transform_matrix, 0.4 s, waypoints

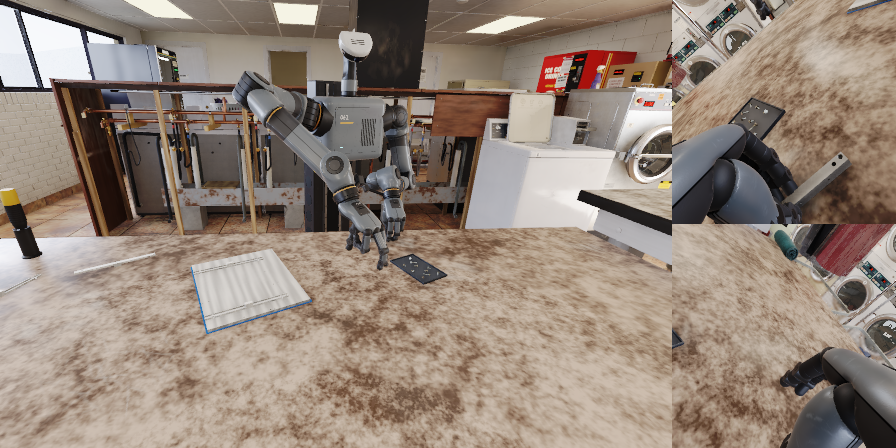R 643 -310 885, -2 -2 -100, 97 22 -2, 94, tips 17 -8 123, 29 101 125, 6 104 124, -13 41 67. L 415 -35 780, 0 0 -100, -94 35 0, 6, tips 17 -34 124, 24 -57 125, 6 -56 124, -14 -43 56. Base. Camera 1192 -722 1245, -79 47 -38, 50 86 2
right matrix: -0.224 0.974 -0.017 0.643 0.974 0.224 -0.024 -0.310 -0.020 -0.022 -1.000 0.885; gripper: 0.094; thumb: 0.017 -0.008 0.123; index: 0.029 0.101 0.125; middle: 0.006 0.104 0.124; ring: -0.013 0.041 0.067
left matrix: -0.349 -0.937 0.000 0.415 -0.937 0.349 0.003 -0.035 -0.003 0.001 -1.000 0.780; gripper: 0.006; thumb: 0.017 -0.034 0.124; index: 0.024 -0.057 0.125; middle: 0.006 -0.056 0.124; ring: -0.014 -0.043 0.056
base: 0.000 0.000 0.000

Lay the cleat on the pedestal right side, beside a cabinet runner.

right matrix: -0.261 0.965 -0.028 0.636 0.964 0.262 0.035 -0.293 0.041 -0.018 -0.999 0.899; gripper: 0.057; thumb: 0.017 0.014 0.123; index: 0.027 0.084 0.125; middle: 0.006 0.084 0.124; ring: -0.013 0.040 0.067
left matrix: -0.396 -0.918 0.019 0.418 -0.917 0.396 0.044 -0.035 -0.048 0.000 -0.999 0.834; gripper: 0.000; thumb: 0.019 -0.048 0.119; index: 0.024 -0.051 0.122; middle: 0.006 -0.049 0.121; ring: -0.013 -0.043 0.057
